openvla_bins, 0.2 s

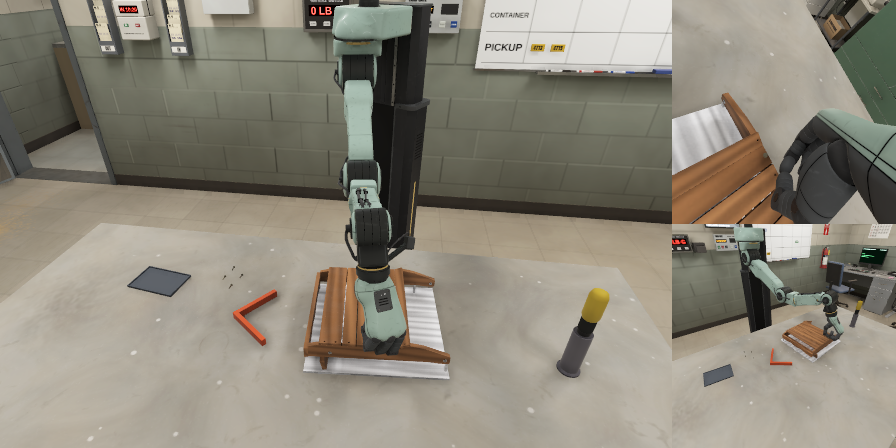R 86 245 876, -16 66 74, 32 74 -59, 0, tips 22 46 128, 25 64 131, 8 52 85, -13 49 75. Base. Camera 768, -1 -85 -53

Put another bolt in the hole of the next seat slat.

130 130 130 128 128 128 0 128 128 128 128 128 128 128 128 128 128 128 128 128 128 128
